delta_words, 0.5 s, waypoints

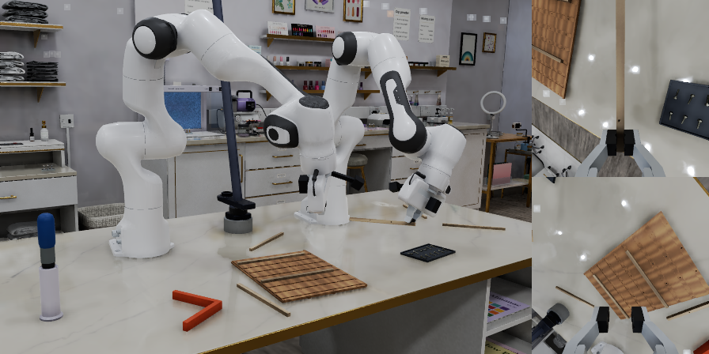R 148 312 1358, 13 95 28, -20 31 -93, 24. L 416 381 1499, -43 89 -12, 62 39 68, 7. Camera 509, 0 17 98, 100 -1 0

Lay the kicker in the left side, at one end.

R right 63 up 7 away 25 tipaway 27 cw 13 tipright 6 L left 76 up 32 near 86 tipnear 12 ccw 9 tipleft 12 close 7
